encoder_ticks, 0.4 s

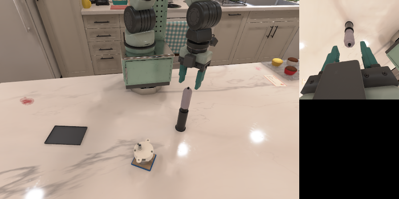R joints -23 20 -3 123 0 37 70, 362 101 253, 1 -1 -100, -77 -64 0, 55. Camera 847 -150 596, -76 16 -63, 19 98 2
1788,2270,2015,3452,2052,2464,2846,55

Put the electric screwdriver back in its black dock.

1788,2253,2014,3443,2050,2493,2847,55
